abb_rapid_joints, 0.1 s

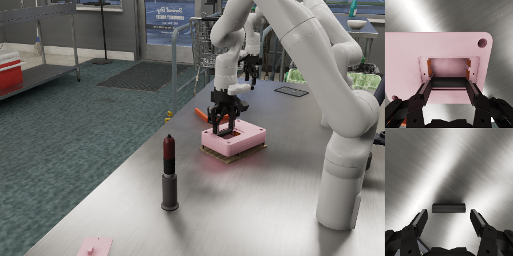R joints -42 52 3 77 -3 52 81, 477 -728 42, 0 0 -100, 57 -82 0, 79. L joints 21 41 -29 98 25 47 150, 427 32 83, 0 0 -100, 51 86 0, 66. Camera 152 1186 579, 29 -87 -39, -95 -32 0
T_ROB_R: MoveAbsJ [-42.1,51.7,3.1,76.9,-3.1,51.9,81.0], vmax, fine, tool0;
T_ROB_R: g_MoveTo 79.1;
T_ROB_L: MoveAbsJ [20.7,41.4,-28.5,98.2,25.4,46.9,149.9], vmax, fine, tool0;
T_ROB_L: g_MoveTo 66.4;

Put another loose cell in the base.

T_ROB_R: MoveAbsJ [-42.2,52.4,3.0,77.2,-3.1,50.8,81.0], vmax, fine, tool0;
T_ROB_L: MoveAbsJ [20.7,41.4,-28.5,98.3,25.5,46.8,149.8], vmax, fine, tool0;
T_ROB_L: g_MoveTo 63.6;
